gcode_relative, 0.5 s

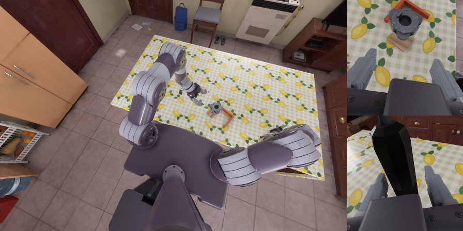R 442 -637 148, 62 -74 -25, -76 -64 -1, 64. L 463 -23 181, 2 -72 -69, -100 -2 0, 94. Base. Camera -3 17 913, 35 13 -93, 35 -94 0

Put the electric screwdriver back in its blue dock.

T1 G91 G1 X-28.2 Y34.1 Z12.0
T2 G91 G1 X0.0 Y0.0 Z0.0 A0.0 B0.0 C0.0 S94.0
